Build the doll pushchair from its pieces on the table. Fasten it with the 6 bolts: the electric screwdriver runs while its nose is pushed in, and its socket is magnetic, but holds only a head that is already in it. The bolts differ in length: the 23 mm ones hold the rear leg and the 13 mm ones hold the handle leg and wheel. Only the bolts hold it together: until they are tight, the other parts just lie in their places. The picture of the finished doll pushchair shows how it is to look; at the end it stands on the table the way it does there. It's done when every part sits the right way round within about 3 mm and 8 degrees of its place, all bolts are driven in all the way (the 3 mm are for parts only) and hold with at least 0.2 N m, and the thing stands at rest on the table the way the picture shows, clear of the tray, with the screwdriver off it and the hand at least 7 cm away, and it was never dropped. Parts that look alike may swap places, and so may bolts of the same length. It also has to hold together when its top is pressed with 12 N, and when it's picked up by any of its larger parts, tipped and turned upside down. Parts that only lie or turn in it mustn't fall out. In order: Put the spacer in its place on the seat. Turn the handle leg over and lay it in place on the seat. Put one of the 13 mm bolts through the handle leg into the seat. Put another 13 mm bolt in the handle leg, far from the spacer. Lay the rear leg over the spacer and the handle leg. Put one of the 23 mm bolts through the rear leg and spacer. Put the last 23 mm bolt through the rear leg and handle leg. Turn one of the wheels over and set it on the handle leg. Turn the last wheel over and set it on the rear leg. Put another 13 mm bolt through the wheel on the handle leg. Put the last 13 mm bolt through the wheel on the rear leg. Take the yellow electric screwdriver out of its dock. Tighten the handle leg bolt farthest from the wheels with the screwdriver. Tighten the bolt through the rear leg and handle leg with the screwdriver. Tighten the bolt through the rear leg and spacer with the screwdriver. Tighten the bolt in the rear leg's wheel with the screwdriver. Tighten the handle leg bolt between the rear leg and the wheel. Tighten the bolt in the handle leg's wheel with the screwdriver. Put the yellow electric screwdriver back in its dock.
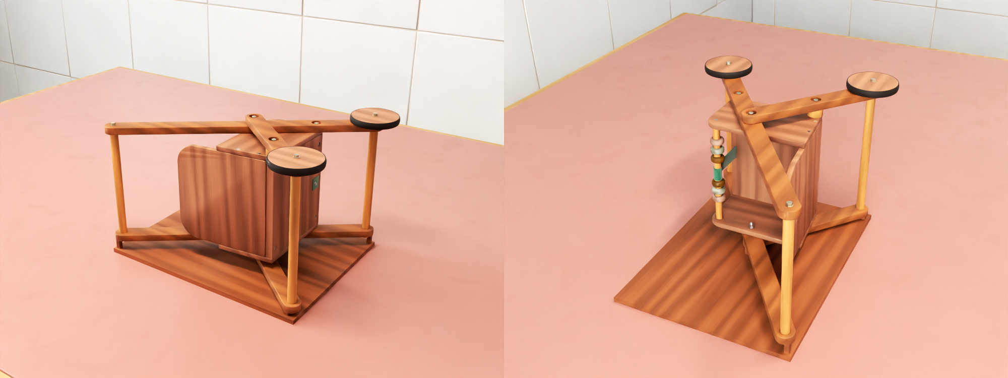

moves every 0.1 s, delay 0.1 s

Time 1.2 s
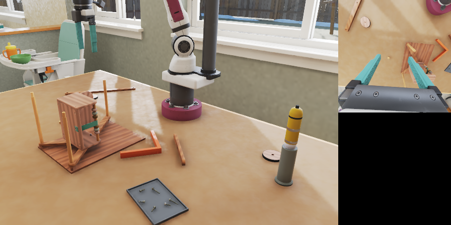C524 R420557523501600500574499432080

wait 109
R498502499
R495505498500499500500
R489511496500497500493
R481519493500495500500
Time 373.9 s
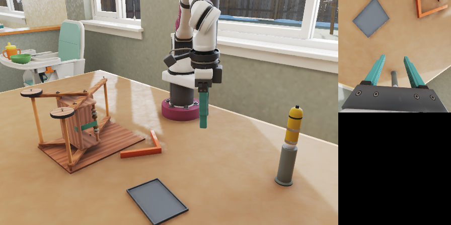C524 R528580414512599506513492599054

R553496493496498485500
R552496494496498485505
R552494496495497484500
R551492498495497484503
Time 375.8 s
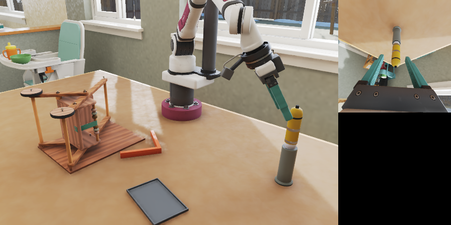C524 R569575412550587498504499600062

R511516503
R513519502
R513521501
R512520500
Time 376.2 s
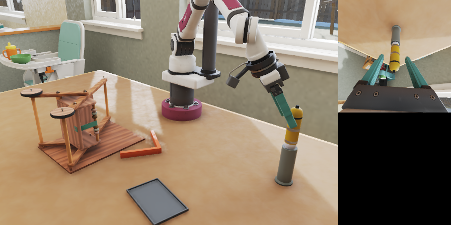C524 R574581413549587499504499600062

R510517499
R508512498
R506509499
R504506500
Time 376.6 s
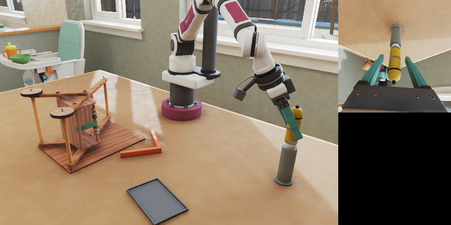C524 R578588413549587499504499600062

R502504500
hold
R500501500
R500500500500500500460
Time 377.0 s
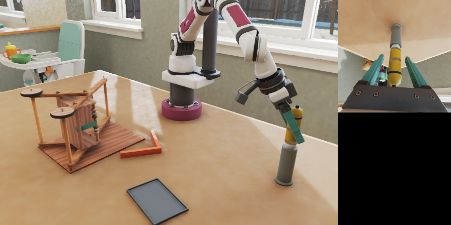C524 R579590413550587498504499600062

R500500500500500500460
R500500500500500500460
R500500500500500500460
R500500500500500500460
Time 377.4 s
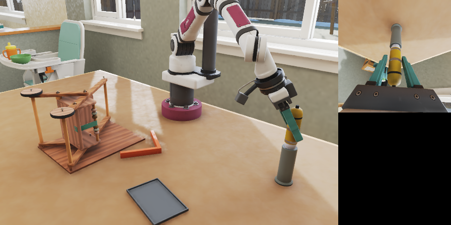C524 R579590413550587499504499600032

hold
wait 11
R500498500
R499495500
R498489500
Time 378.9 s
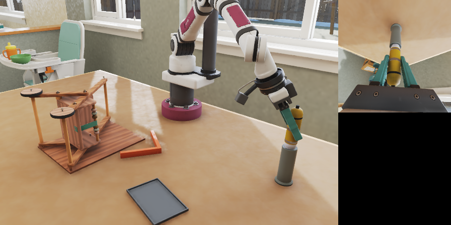C524 R579589413549587498504499600032

R498481501
R499471501
R500463500
R500458499
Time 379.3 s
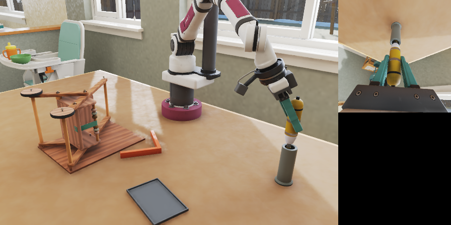C524 R578580413549587498504500600032

R499458499500500500500
R495460498501502501500
R489464496502505501500
R478473494503510502500
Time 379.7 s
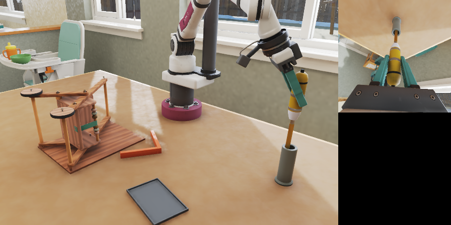C524 R577563413549587498507499600032

R469482493504514503500
R462487493505518504500
R457491495506520505500
R454492496506521505500
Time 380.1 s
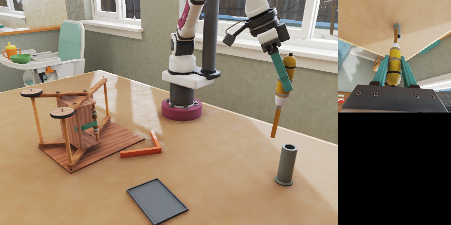C524 R563555410543590493529494596032

R453493498506522505500
R453493501505522505500
R453493503505522505500
R452493505506523505500
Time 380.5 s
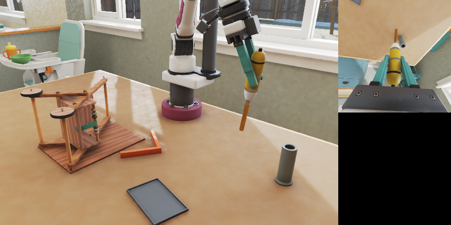C524 R543552410534593487558490581032

R452492506506523505500
R453491508505523504500
R453492511504523504500
R453494513504523505500
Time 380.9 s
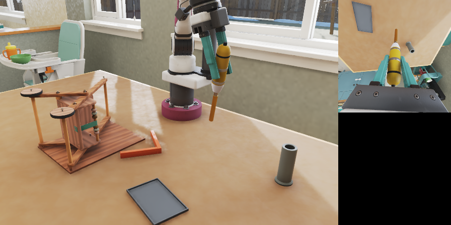C524 R524549412525596484582488557032

R454494514504524504500
R456493515504524504500
R457492516504524504500
R457492518504524504500
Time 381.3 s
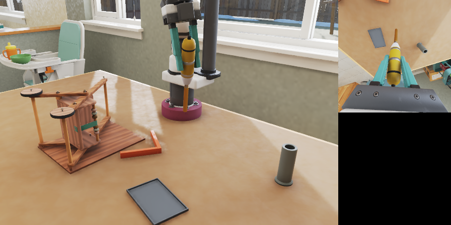C524 R505546418513598482596491525032

R456493520503524504500
R458495523503525504500
R460494524503525504500
R460491525503525505500
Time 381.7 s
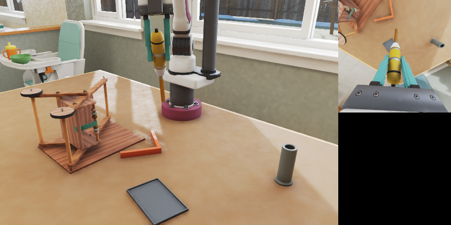C524 R487543427502599483599496489032

R460491527502525505500
R461494528501526505500
R463497529501526504500
R464496532501526504500
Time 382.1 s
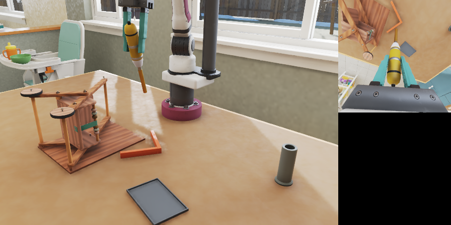C524 R471540438491599486589502454032

R466495535501526505500
R469495537501526505500
R472496538501526505500
R472496539501526506500
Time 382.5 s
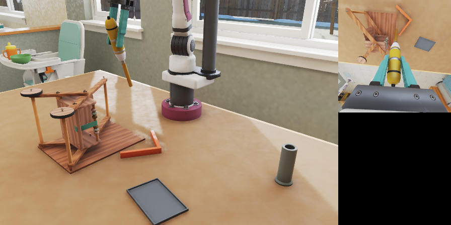C524 R457538452480598491565506424032

R473497540500527506500
R475498541500527506500
R477498541500527506500
R479498542500527507500
